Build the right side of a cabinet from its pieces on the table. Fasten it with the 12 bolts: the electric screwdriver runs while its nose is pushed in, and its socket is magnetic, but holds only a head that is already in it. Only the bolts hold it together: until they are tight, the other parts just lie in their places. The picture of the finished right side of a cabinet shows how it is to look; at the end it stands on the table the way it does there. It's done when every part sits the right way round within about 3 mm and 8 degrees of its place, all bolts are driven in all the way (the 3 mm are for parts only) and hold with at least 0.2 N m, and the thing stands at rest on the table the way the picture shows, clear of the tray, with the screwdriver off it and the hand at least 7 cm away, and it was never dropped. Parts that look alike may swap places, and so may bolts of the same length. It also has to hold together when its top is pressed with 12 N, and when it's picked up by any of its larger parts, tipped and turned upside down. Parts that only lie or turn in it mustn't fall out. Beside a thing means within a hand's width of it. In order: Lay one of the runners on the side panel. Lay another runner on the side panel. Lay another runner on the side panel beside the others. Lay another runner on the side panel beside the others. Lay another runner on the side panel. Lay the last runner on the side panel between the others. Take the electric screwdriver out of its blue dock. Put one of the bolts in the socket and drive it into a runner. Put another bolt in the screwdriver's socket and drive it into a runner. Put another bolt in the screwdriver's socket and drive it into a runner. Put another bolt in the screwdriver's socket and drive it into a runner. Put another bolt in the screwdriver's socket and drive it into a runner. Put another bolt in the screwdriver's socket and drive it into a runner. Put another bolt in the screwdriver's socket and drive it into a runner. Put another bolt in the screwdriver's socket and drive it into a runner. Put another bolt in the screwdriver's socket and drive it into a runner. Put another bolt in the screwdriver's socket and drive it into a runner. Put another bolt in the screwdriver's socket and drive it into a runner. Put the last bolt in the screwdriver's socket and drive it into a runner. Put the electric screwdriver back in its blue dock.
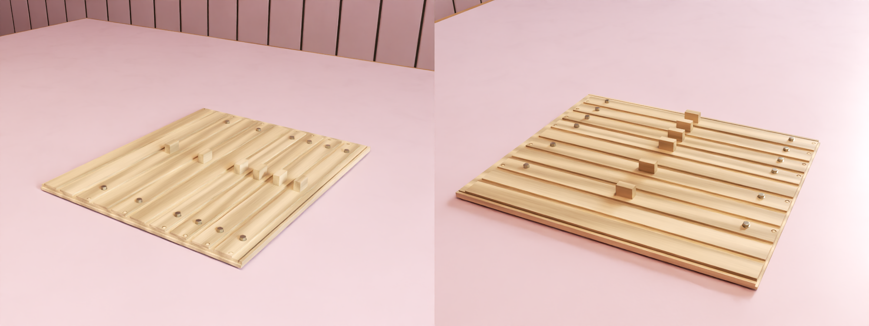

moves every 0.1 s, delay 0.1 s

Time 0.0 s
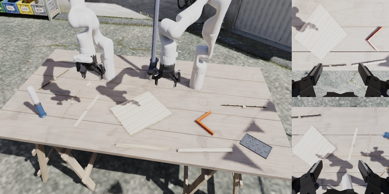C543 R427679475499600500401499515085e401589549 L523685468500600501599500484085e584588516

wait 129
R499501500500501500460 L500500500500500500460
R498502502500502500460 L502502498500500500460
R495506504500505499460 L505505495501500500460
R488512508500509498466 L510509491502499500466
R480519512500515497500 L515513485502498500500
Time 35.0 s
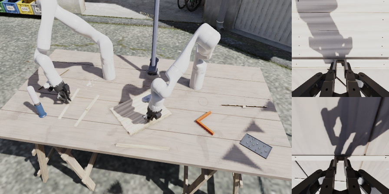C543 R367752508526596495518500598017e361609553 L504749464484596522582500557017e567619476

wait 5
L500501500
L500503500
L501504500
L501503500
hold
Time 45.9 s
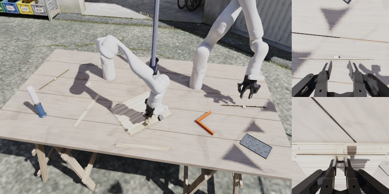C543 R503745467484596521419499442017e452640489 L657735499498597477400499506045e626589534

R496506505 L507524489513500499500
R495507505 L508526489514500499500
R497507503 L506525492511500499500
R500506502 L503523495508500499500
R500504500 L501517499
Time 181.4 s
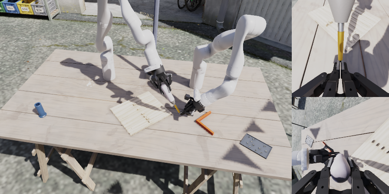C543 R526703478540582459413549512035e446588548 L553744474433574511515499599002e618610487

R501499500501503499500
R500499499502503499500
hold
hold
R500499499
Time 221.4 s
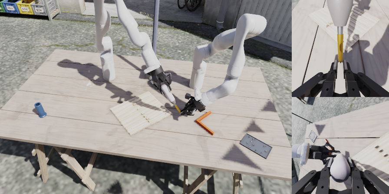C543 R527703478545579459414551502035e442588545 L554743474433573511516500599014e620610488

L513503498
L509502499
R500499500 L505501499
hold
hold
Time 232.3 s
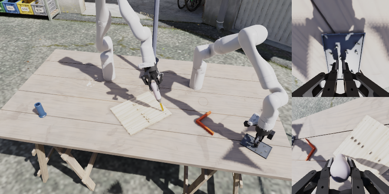C543 R511708488521590462407531521035e444586553 L651752422505600494569500573008e621619479

L499506501
R500501500 L500503500
R500500500500500500500
R500500500500500501500
R503498500500500503500
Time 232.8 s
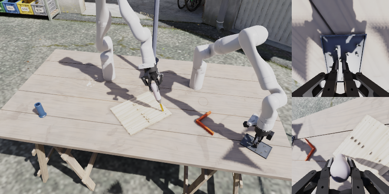C543 R511709488521590462407531520035e444586552 L650753422505600495569500573008e621619479

R508497499501500506500
R513496498501500509500
R516496498501500511500
R520497497501500512500
R521498496502500512500
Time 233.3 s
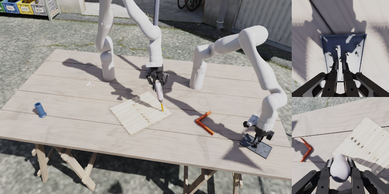C543 R518707487507593464403515521035e454590547 L650753422505600495569500573008e621620479

R520499496502500511500
R517500498501500509500
R512501499500500506500
R507501500500500503500
R503501500500500501500
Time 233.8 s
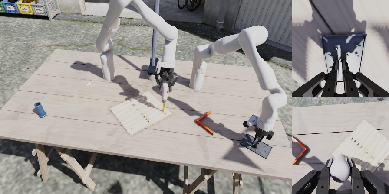C543 R526707485492594467402500522035e467597541 L650753422505600495569500573008e621620479

hold
hold
hold
hold
hold
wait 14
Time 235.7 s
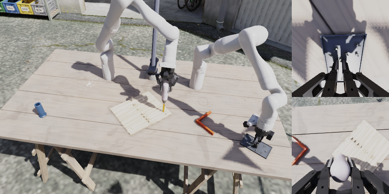C543 R526707486492594466402499521035e467597541 L650753422505600495569500573008e621620479

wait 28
L500502500500500500492
R500502500
R500505500
R500506499
R500506499 L500500500
hold
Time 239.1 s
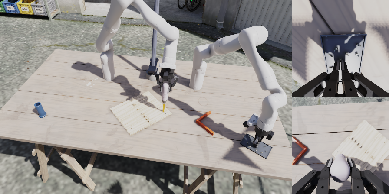C543 R526708485492594467402499521035e468598541 L650753422505600495569500573002e621620479

hold
R500505500 L500501500
L500499500
L500495500
R500505500 L501490500
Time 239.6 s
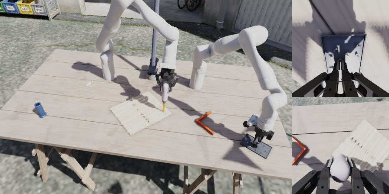C543 R526708485492594467402499521035e468598541 L650752422505600495569500573002e621619479

L501486499
R500505500 L500486500
L499489500
R500505500 L500493500
L500496500
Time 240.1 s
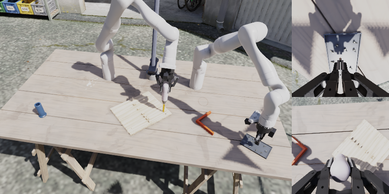C543 R526708485492594466402499521035e468598541 L650746422505600495569500573002e620616482

hold
R500505500
hold
R500505500
hold
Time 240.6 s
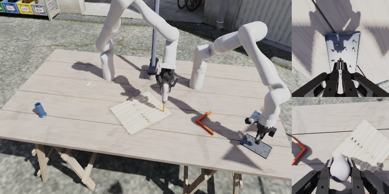C543 R526708486492594466402499521035e468598541 L651746422505600495569500573002e620616482

hold
hold
hold
hold
hold
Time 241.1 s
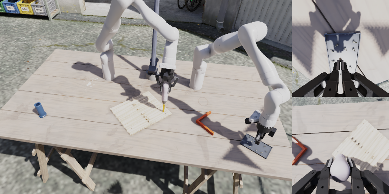C543 R526709486492594466402499521035e468598541 L651746422505600495569500573002e620616482

hold
hold
hold
hold
hold
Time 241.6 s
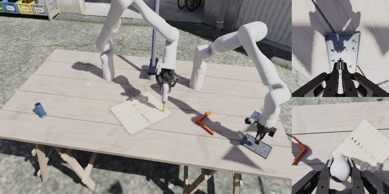C543 R526709486492594466402499521035e468598541 L651746422505600495569500573002e620616482

hold
hold
hold
hold
R500504500
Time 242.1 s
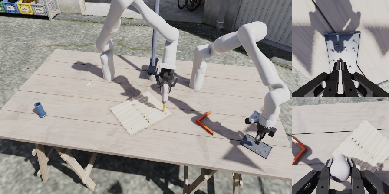C543 R526709486492594466402499521035e468598541 L651746422505600495569500573002e620616482

hold
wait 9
R500502500 L499500500
R499499500 L497500502
R498498500500500499500 L491499505501499502500
R496499501500500498500 L483498509501497504500
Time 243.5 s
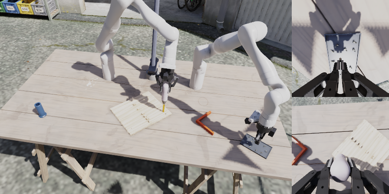C543 R526708486492594466402500521035e467597541 L650746423505600495568500573002e620615482

R494499501499500496500 L474497515502495507500
R491499502499500494500 L464495521502494509500
R489500501499500493500 L458493525503493511500
R487500502499501492500 L453493526503492512500
R486500502499501491500 L451494527504491513500
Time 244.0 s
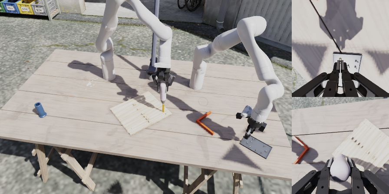C543 R521708486502593464403510521035e457592545 L632743432491600498560507580002e619609489

R486501502499500491500 L451493526504491513500
R487501502499500492500 L452494526505492513500e498491511
R488501502499500492500 L451495526505492512500
R488501502499500492500 L450497527505492512500
R488501501500500493500 L451497527505492512500
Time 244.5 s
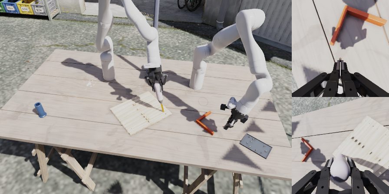C543 R514709488517591462406526520035e446587550 L606741446470595503545511589002e617604494

R491500502499501494500 L452498528506492513500
R492499502499501495500 L450498529507492513500
R493498501500500496500 L451500528507492512500e502501500
R495497501500500497500 L452502527507492512500
R496496500500500498500 L454505526507493512500
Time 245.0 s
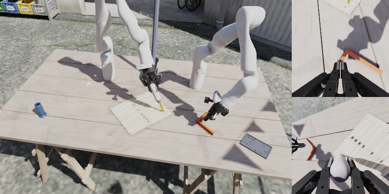C543 R509710488526588461409536520035e441585553 L580740461450586508529508595002e619603496

R497495500499500498500 L456509525507494511500
R498494500 L460513521506494509500
R500495501 L466515518505495507500
R500494499501501500500 L476513513503497506500e510518485
R502491498502503499500 L484510509502498504500
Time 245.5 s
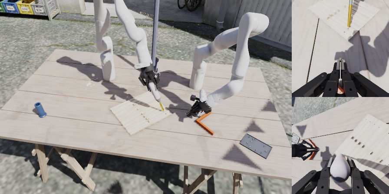C543 R508708489528588460410538520035e439585555 L559745473436576511518501598002e624612488

R505489497504507497500 L491506504
R507489497507512496500 L496502502501499501500
R510491494510517495500 L499499500
R513494492512522494500
R516497491514526493500
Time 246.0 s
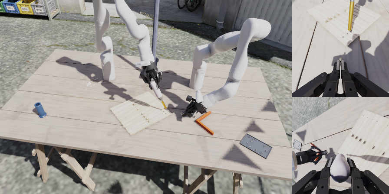C543 R512703486526591466419539543035e440586551 L556747474433573511516500599002e625614486

R517498491515528494500
R517500490515529494500
R518500490514530495500
R517500490514530496500e525512484
R516499491513528497500
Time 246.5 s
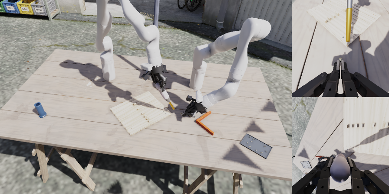C543 R520703481520596479458528586035e451591541 L556747474433573511516500599002e625614486

R513499493510524498500
R511499495508518499500
R507499496505513499500
R503499497503508499500
R502499499
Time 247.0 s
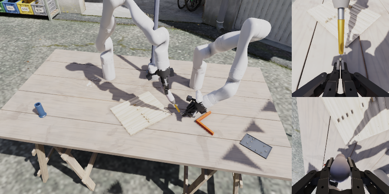C543 R525703478516598488492513599035e458596536 L556747474433573511516500599002e625614486

hold
hold
hold
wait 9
L498499500
L496498500
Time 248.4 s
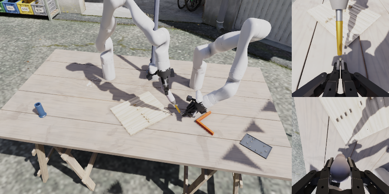C543 R526703478517598488493513599035e459596536 L556747474433573511516500599002e625614486

L495498500
L496497500
L497496500
L499496500
L500496500
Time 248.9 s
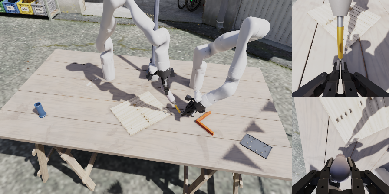C543 R526703478516598488493513599035e459596536 L554745474433573511516500599002e623612487

L500496500
L500497500
L499498500
L499497500
hold
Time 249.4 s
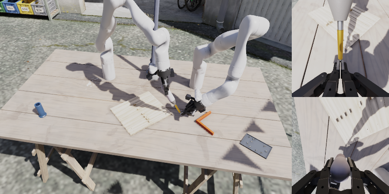C543 R526703478517598488493513599035e458596536 L554744474433574511516500599002e623611488

L498498500
hold
hold
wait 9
L501501501
L502503501
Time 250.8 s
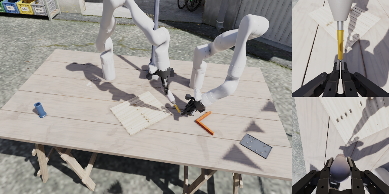C543 R526703478516598488493513599035e458596536 L554744474433574511516500599002e623611488

L502504500
hold
L500501500
hold
L499500500
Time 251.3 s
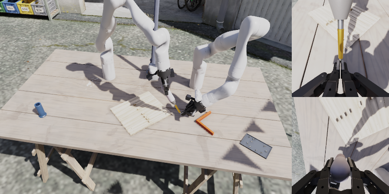C543 R526703478516598489493513599035e459596536 L554745474433573511516500599002e624612488

L499499500
L499498500
L499498500
L499498500
hold
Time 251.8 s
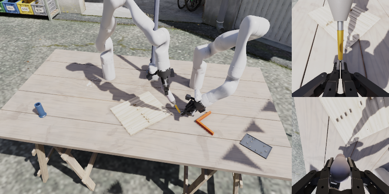C543 R526703478516598488493513599035e458596536 L554744474433573511516500599002e623611488

hold
hold
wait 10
R500499500499498500500
R500499500497494500500
R500499500493488500500
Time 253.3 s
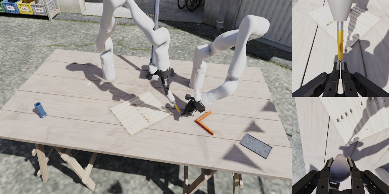C543 R526703478517598487489515598035e458595537 L554744474433573511516500599002e623611488

R500499500489481501500 L499499500
R500499500485475502500
R500499500483471503500
R500499500483470502500
R500499499483469502500 L500499501
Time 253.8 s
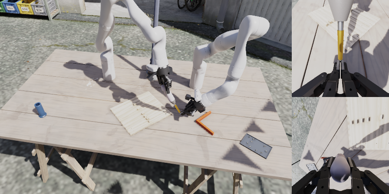C543 R526703478523593470448537577035e453591543 L554744474433573511516500599002e623611488

R500499499483469502500
R501499500483470503500
R500499500482470503500
R500498500482470503500
R500498499487477502500
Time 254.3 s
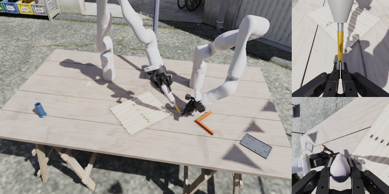C543 R526703478539582459416550522035e445588546 L554744474433573511516500599002e623611488

R500498499496492501500
R500498500501502500500
hold
hold
hold
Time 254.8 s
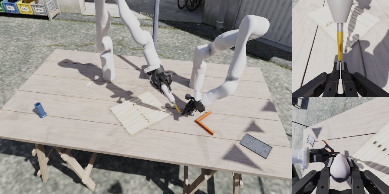C543 R526703478541581459415550515035e444588546 L554744474433573511516500599002e623611488

hold
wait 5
L500500500
L499498500
R500498500499498500500 L498498500
R500499500495492501500 L498498501
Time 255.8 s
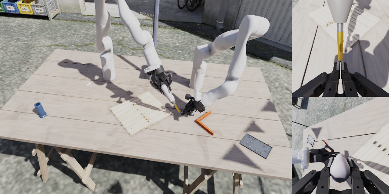C543 R526702478541581459415550515035e443588545 L554744474433573511516500599002e623611489

R501500501493489501500
R500500501496493500500
R501500500499497500500 L498500501500500500514
L499500500500500500508
R501500500
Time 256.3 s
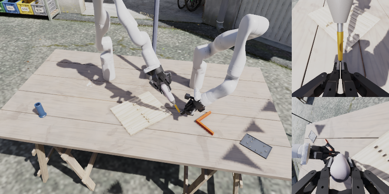C543 R526703478545579458413550502035e442588545 L553744474434574511516500599003e622610489

hold
hold
hold
L501500499
L503501499
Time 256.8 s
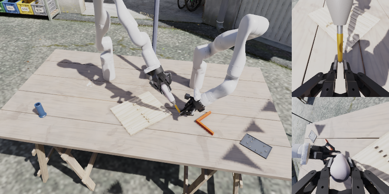C543 R527703478545579458413550502035e442588545 L553744474433574511516500599014e622610489

L507502498
L512503498
L514503497
L511502498
L507501499
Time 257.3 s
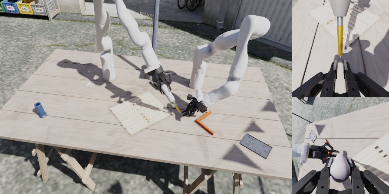C543 R527703478545579458413550502035e442588545 L558745473433574511516500599014e625612489

hold
hold
hold
hold
hold
hold
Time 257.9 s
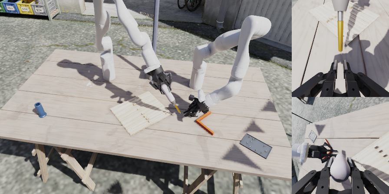C543 R527703478545579458413550502035e442588545 L559745473433574511516500599014e625612489

hold
hold
hold
hold
hold
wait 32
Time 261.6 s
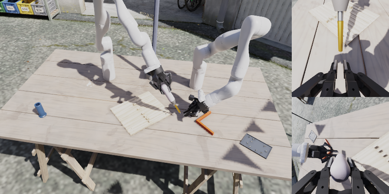C543 R527703478545579458413550502035e442588545 L559745473433574511516500599014e625612489

hold
hold
hold
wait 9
L501500499500500500495
R499498501 L502499498
